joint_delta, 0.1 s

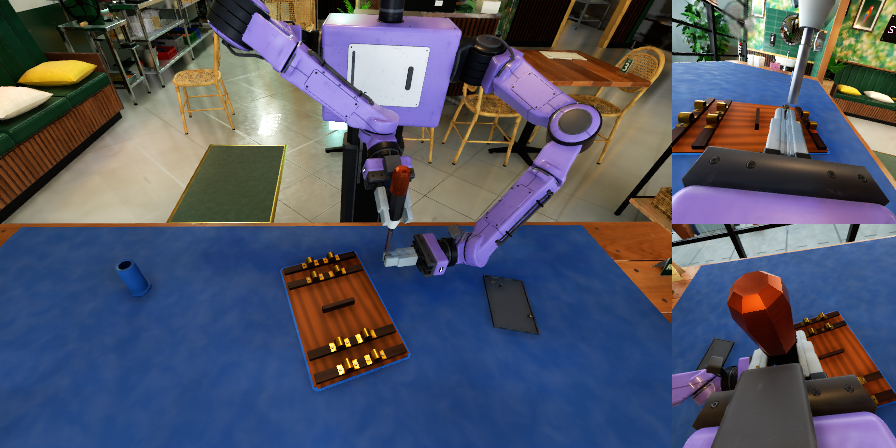R joints 118 14 55 121 12 76 -83, 513 30 229, 83 22 -52, 26 -97 0, 35. L joints 77 39 52 87 68 -57 32, 502 35 91, 26 -97 0, -97 -26 0, 3. Torso joints 754. Base. Camera 989 -58 634, -74 -5 -68, -9 100 2

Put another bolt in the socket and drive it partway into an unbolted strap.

R501500501501501501500491 L508507499513499506497503
